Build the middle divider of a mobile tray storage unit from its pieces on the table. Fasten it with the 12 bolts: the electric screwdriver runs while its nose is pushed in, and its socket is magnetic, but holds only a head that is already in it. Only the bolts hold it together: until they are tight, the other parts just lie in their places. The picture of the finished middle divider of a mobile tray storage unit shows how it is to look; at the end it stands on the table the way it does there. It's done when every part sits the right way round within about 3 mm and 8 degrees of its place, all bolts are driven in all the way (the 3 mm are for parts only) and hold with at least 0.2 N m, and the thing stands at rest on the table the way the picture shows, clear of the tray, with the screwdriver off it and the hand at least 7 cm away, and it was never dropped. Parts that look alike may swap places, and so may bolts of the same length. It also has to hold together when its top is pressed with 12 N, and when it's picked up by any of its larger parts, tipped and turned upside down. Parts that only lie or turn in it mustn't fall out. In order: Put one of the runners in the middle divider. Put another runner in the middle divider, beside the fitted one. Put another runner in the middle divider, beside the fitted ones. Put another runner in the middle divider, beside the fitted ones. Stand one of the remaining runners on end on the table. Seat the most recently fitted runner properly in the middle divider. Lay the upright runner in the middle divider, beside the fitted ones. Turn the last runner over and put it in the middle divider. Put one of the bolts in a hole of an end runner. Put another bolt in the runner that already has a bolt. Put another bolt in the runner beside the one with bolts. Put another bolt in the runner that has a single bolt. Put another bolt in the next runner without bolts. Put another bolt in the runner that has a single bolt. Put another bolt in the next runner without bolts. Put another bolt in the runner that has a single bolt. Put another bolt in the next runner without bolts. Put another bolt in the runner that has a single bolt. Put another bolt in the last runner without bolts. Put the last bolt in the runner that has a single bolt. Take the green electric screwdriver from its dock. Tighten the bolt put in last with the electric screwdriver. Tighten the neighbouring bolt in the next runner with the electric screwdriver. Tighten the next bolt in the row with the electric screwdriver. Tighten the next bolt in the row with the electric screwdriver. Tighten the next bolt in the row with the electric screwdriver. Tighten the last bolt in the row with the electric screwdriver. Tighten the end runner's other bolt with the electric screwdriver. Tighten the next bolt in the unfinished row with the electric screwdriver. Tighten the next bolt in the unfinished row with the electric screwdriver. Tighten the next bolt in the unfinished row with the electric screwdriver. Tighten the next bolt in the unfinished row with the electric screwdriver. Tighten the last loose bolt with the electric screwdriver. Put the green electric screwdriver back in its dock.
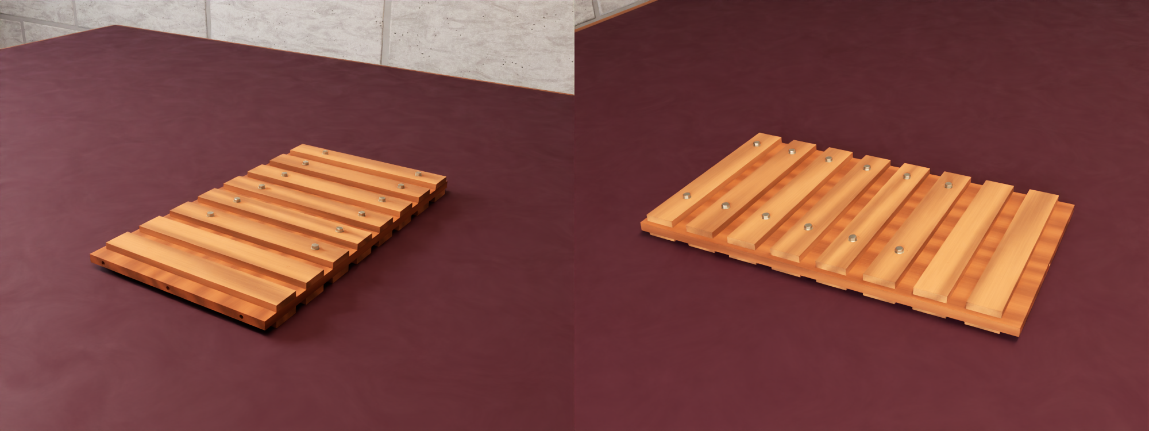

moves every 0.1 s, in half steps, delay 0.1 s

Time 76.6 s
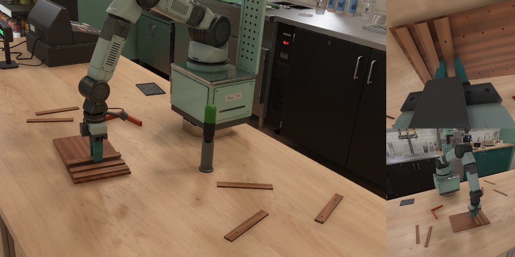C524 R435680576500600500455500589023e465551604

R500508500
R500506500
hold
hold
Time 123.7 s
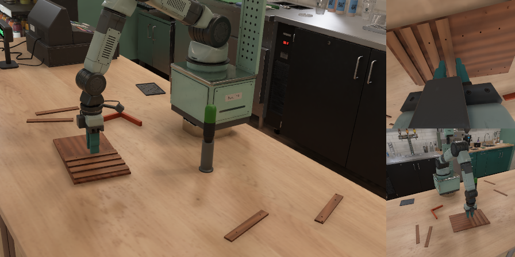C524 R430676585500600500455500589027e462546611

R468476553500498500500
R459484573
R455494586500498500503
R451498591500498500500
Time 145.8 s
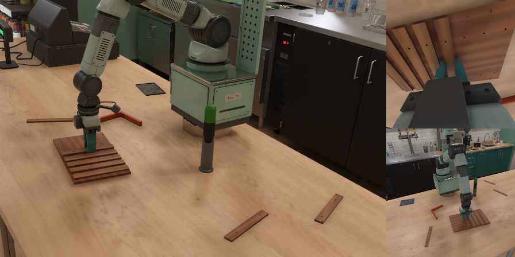C524 R426681593500600500455500589023e456549614

R500496500
R500498500
hold
hold
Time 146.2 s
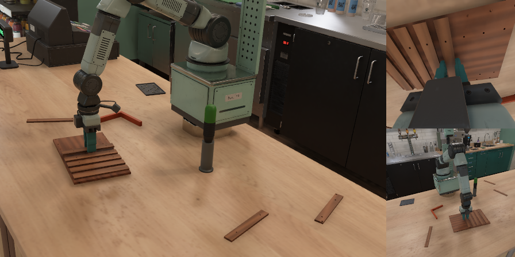C524 R426680593500600500455500589023e457549615

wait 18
R500502500
R500504500
R500504500
R500504500
R502506499
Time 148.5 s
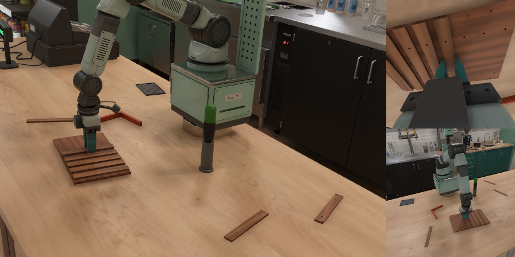C524 R426681593500600500455500589023e456549614

hold
R500504500
hold
hold
hold
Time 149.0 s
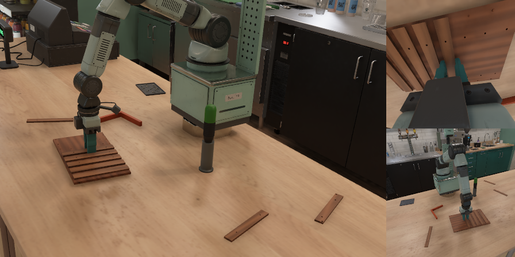C524 R426681593500600500455500589023e456550614

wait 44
R500502500500500500514
R500502500500500500504
hold
hold
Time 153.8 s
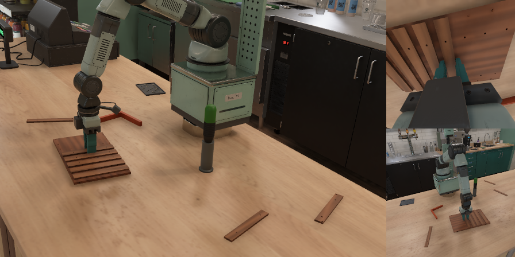C524 R426682593500600500455500589027e456550614

R500500500
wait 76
R500498500
R500494500
R500486500
R500476500
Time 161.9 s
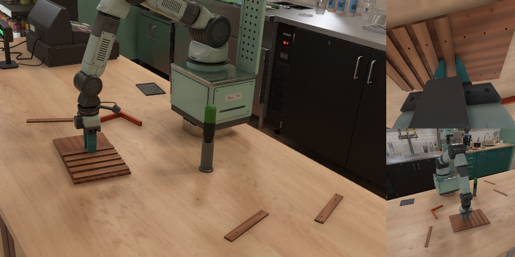C524 R426681593500600500455500589027e456550614

R502466499
R512462493
R525464483500498500500
R544474468500496500500
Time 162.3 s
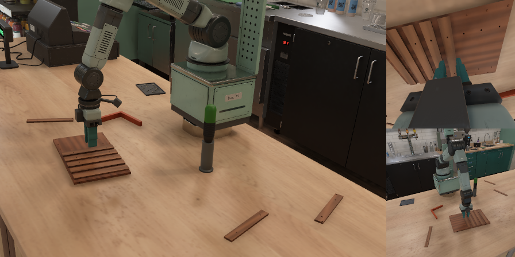C524 R428674592500600500455500589027e459544615

R560484456500494500503
R578492443500492500500
R584496437500492500505
R587498435502492499500
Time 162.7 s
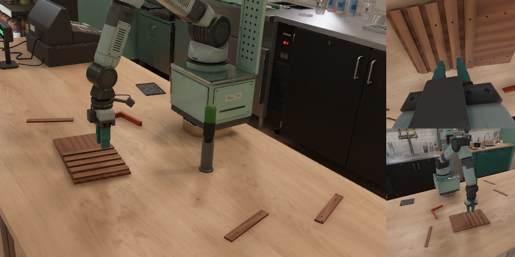C524 R441671583500600500451500587032e468540610

R592500432502492499500
R592502435500492500500
R593504437500492500505
R589502439500492500500
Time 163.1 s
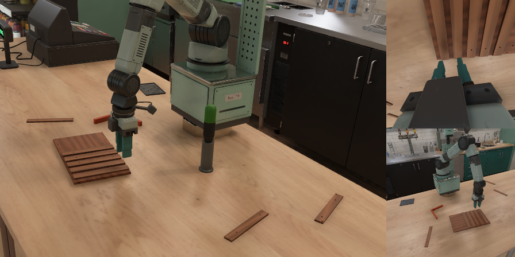C524 R459671569500600500446500584037e481540600

R590500436499492498500
R588500437499492498500
R587498438500492500504
R589498434500492500500
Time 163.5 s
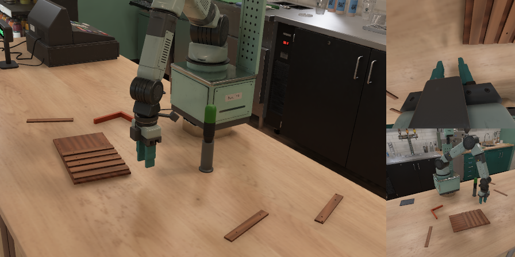C524 R478671556500600500441500581041e494541593

R591498433500492500500
R592500432500492500500
R590500436500492500500
R592500432497492499500
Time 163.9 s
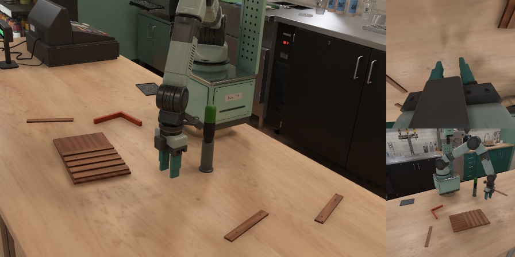C524 R496671543500600501437499578041e508544587

R591500433497492499500
R591500433500490500500
R590500436500490500500
R589500434500492500500
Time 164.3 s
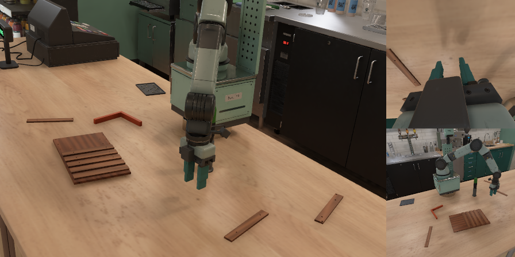C524 R515671529500600500432500573041e520550583

R592502432500492500500
R591504433500492500500
R588506437499492498500
R580508442499494498500
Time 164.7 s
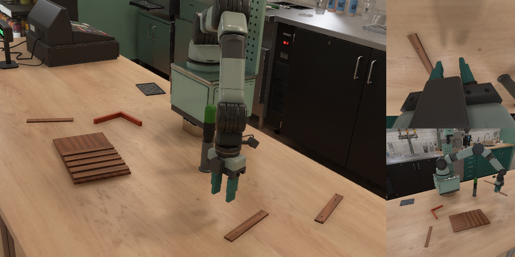C524 R534671516500600501428499569041e531560579

R573510446497494499500
R555516459498494501500
R539522472
R520524486
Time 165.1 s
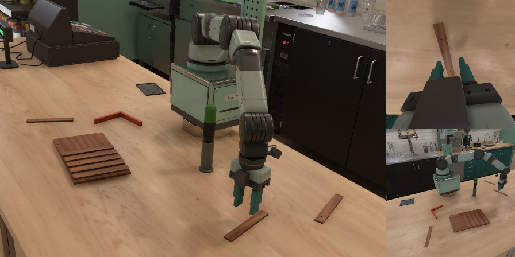C524 R547674506500600500425500566041e538573576

R509516495
R502510499
hold
hold
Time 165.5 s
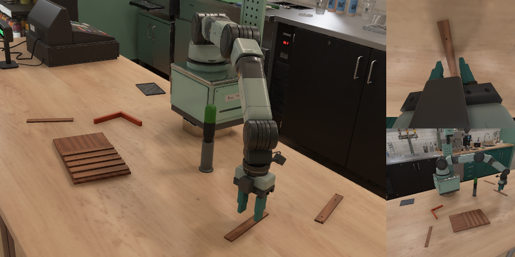C524 R549677505500600500425500566041e540579576

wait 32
R500502500
R501508502
R501516502
R501524502
